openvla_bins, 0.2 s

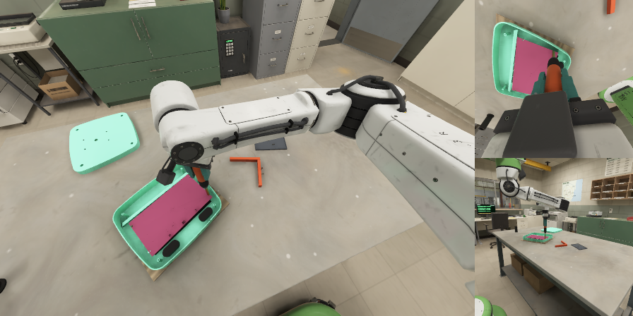R -106 44 462, -1 57 82, 98 15 -9, 30. Base. Head -20 56. Camera 1363, 0 -56 -83

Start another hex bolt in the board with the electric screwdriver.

128 128 128 128 128 128 0 128 128 128 128 128
